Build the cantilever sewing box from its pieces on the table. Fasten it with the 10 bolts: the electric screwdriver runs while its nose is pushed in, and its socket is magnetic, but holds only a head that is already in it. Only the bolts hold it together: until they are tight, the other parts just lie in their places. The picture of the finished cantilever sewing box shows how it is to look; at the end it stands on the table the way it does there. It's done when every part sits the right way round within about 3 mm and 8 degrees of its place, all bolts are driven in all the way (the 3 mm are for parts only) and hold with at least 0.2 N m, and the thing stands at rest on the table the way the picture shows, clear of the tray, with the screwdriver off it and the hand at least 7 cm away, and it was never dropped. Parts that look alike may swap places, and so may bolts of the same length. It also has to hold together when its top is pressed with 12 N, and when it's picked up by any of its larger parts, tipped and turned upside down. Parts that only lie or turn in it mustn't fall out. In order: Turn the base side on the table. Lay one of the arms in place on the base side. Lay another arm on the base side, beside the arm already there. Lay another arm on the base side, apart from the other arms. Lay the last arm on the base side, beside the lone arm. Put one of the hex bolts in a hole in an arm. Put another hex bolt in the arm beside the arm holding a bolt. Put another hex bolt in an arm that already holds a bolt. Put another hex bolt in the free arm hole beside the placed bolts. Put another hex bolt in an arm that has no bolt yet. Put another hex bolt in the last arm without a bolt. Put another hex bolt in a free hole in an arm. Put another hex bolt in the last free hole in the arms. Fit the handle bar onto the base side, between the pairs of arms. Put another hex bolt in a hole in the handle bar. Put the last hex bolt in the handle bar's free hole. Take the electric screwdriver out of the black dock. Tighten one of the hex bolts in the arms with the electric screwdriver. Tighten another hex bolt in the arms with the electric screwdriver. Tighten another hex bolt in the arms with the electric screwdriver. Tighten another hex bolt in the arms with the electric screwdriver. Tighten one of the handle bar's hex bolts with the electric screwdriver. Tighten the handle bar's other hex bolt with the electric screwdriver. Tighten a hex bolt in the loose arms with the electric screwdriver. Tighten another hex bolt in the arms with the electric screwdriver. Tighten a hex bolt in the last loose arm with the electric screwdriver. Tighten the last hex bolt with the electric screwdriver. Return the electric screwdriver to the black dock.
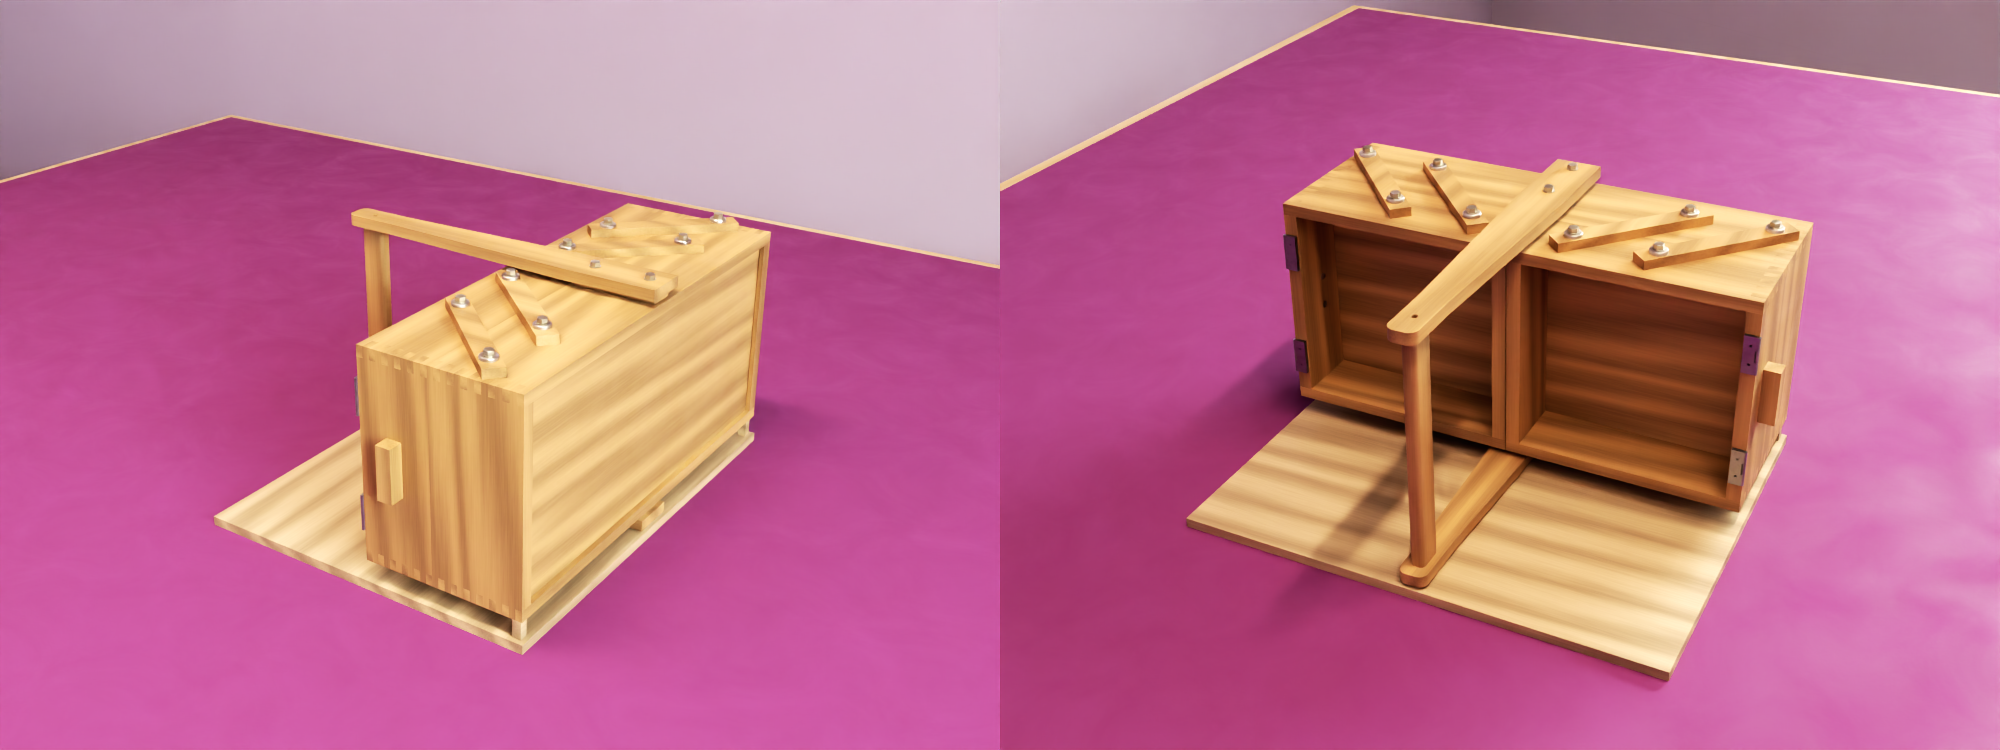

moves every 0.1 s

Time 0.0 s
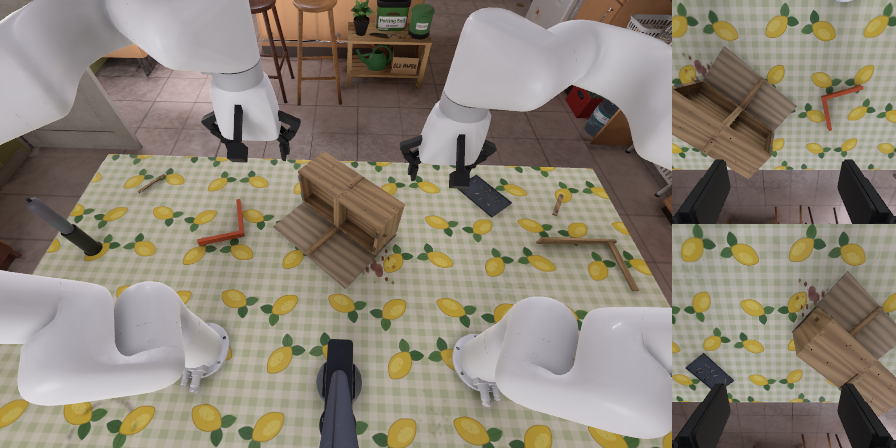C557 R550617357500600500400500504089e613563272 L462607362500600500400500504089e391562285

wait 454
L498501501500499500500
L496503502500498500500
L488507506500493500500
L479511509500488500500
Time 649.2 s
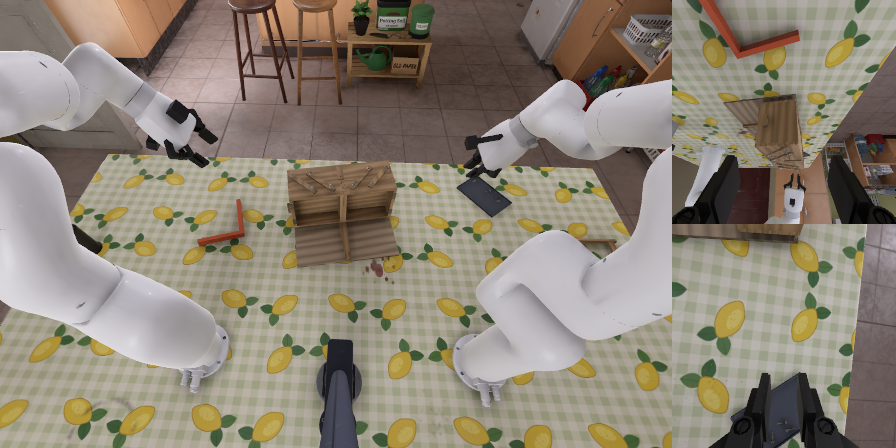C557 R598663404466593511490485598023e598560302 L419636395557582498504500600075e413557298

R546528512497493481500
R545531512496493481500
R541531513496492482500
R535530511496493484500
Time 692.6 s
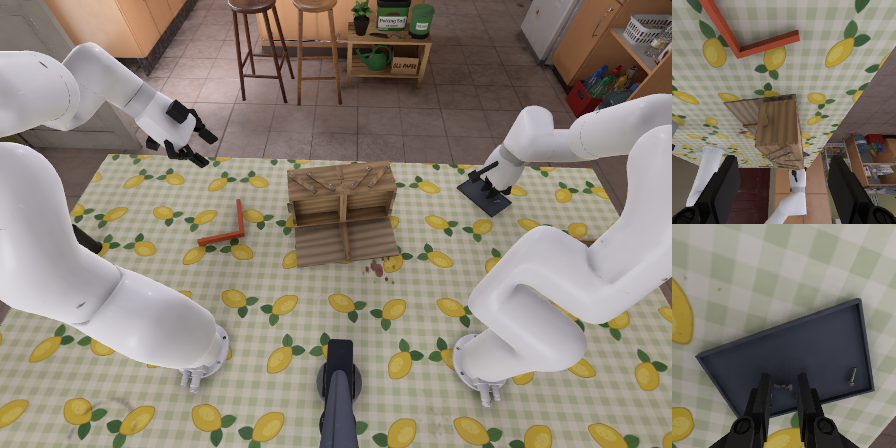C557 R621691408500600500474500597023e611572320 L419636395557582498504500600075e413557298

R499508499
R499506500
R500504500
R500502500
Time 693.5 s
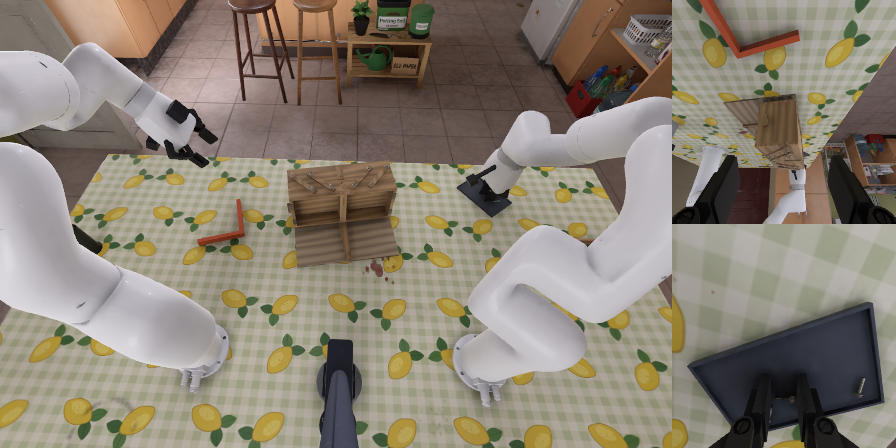C557 R621694408500600500474500597023e612573321 L419636395557582498504500600075e413557298

R500501500500500500490
R500501500500500500479
hold
hold
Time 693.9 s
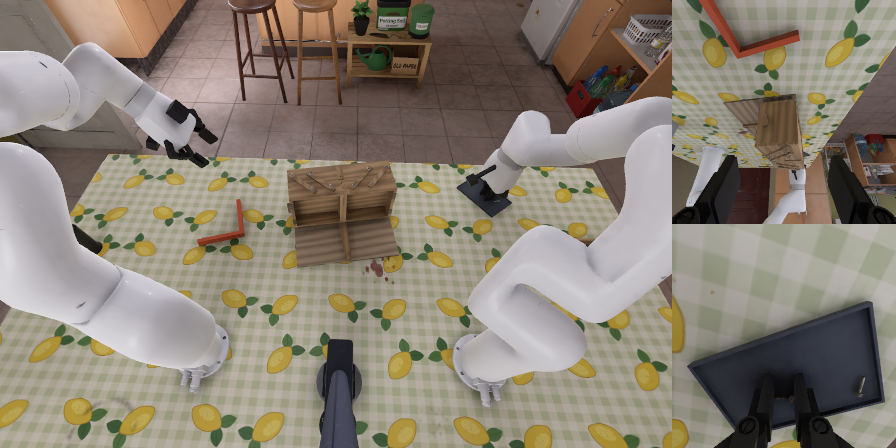C557 R621694408500600500475500597018e612573321 L419636395557582498504500600075e413557298

hold
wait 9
R500499500
R499497499
R498494498
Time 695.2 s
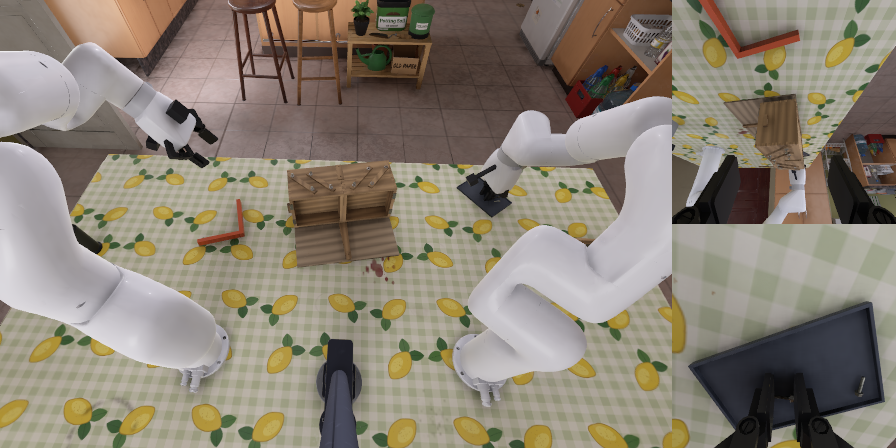C557 R621693408500600500475500597017e612573321 L419636395557582498504500600075e413557298

R497495497
R496499496
R497503497
R498503500
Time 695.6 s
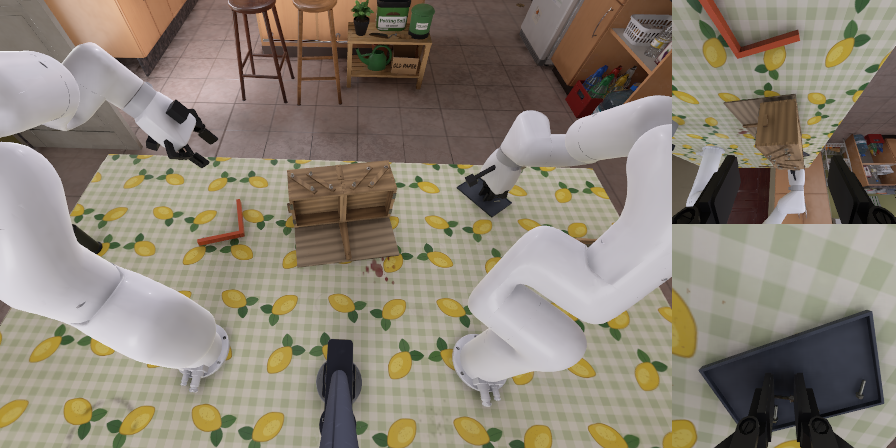C557 R619692406500600500475500597017e611572320 L419636395557582498504500600075e413557298

hold
R499502500
R500501500
R500501500500500500514
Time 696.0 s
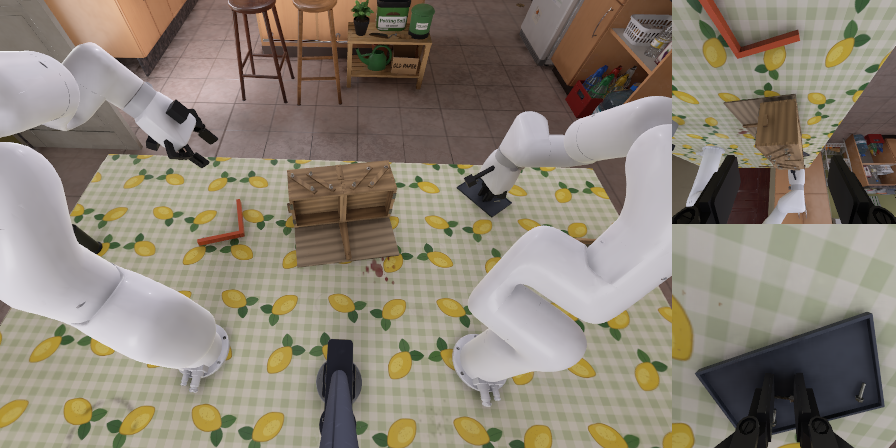C557 R619693406500600500475500597017e611572320 L419636395557582498504500600075e413557298

R500501500500500500505
hold
hold
hold
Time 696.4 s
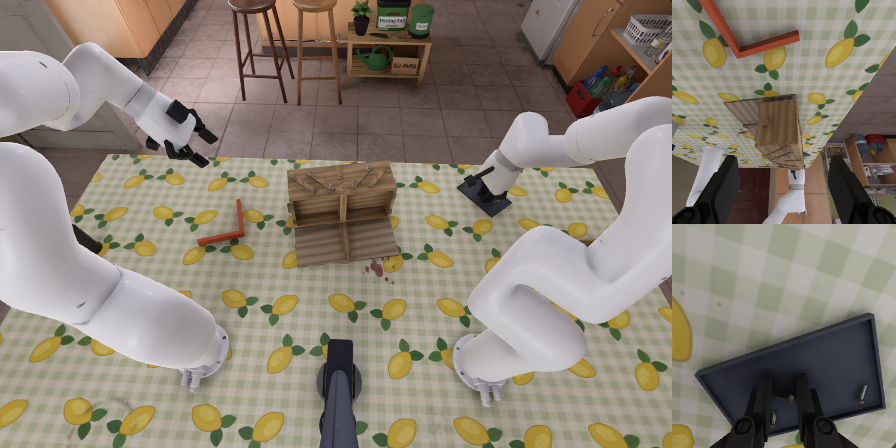C557 R619693406500600500475500597023e611572320 L419636395557582498504500600075e413557298

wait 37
R500499500
R500498500
R501494501500505500500
R501490501500512500500
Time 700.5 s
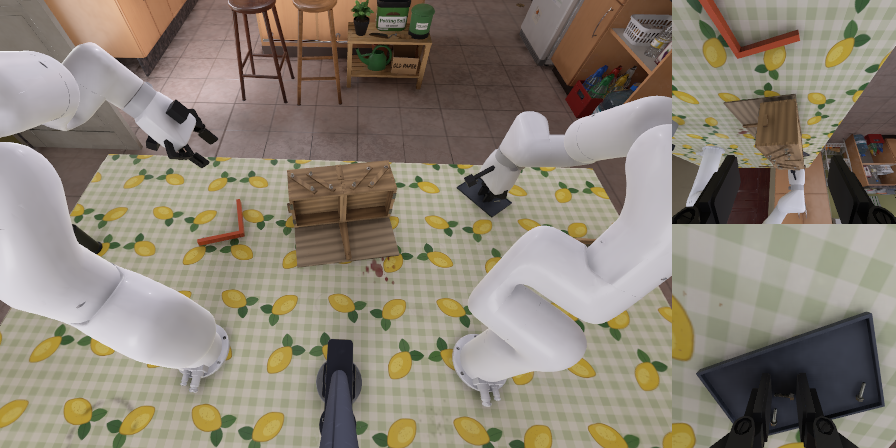C557 R619693406500600500477500597023e611572320 L419636395557582498504500600075e413557298

R502488502500521500500
R501490501500531500500
R502493500500538500500
R501492502500541500500e494497499
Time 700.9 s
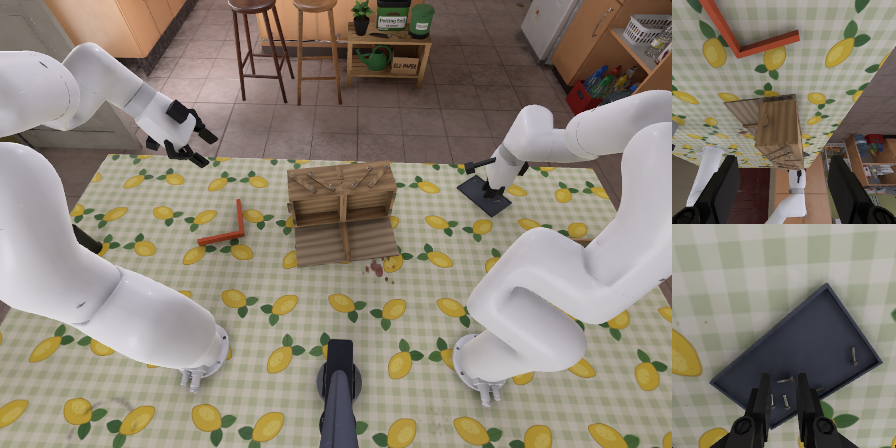C557 R620688407500600500518500598023e607570319 L419636395557582498504500600075e413557298

R501493502500542500489
R501492502500543500500
R501493501500543500500
R502493501500542500500
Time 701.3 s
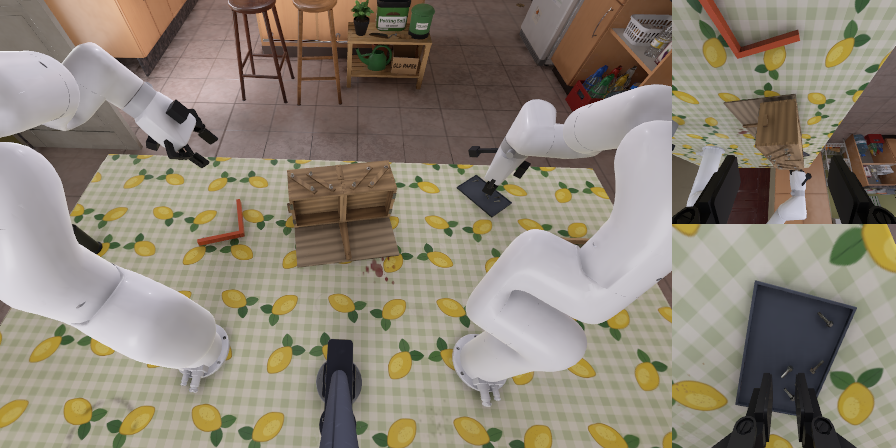C557 R620686408500600500566500575020e604569319 L419636395557582498504500600075e413557298

R502494501500539500500
R502494502500533500500
R502496501500524500500
R501499501500514500500
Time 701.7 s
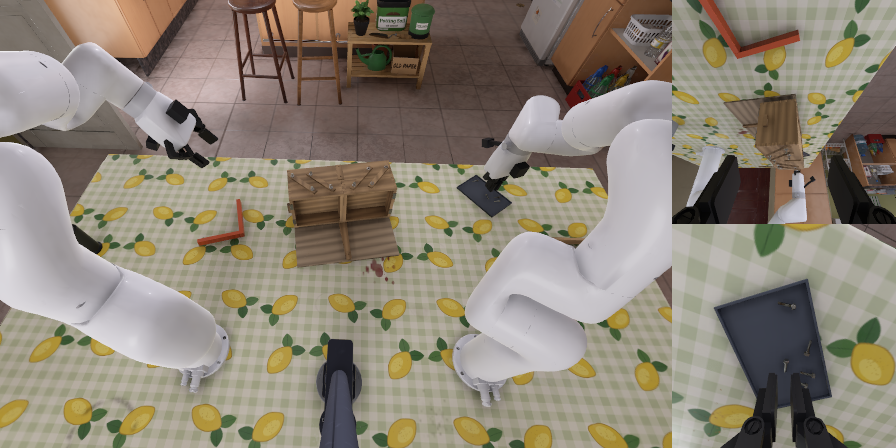C557 R621683408500600500596500529011e602568319 L419636395557582498504500600075e413557298

R500500501500506500500
hold
hold
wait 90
R500501500
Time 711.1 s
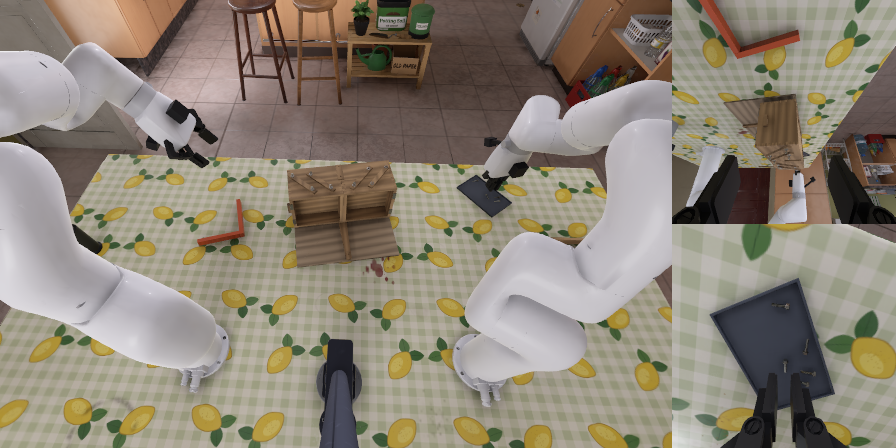C557 R621683408500600500597500524012e602568319 L419636395557582498504500600075e413557298

R500503501
R499508503
R499513505500499500500
R499515506
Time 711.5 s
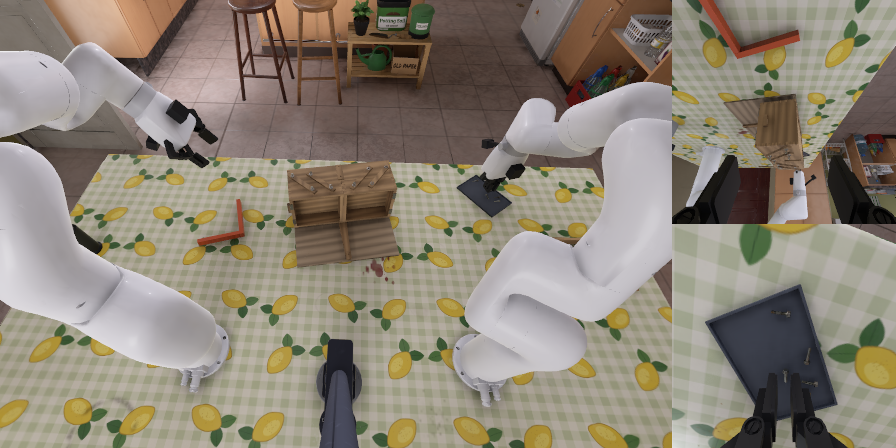C557 R621687410500600500597500525011e602569321 L419636395557582498504500600075e413557298

R500515504500499500500
R500511504
R499509502500499500500
R499507501
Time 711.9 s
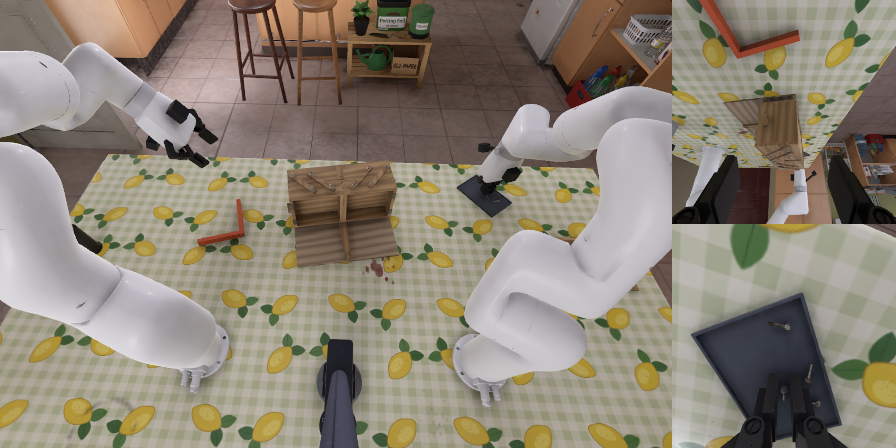C557 R620692411500600500597500526012e604572325 L419636395557582498504500600075e413557298

R500507500
R500505500
R500503500
R500501501
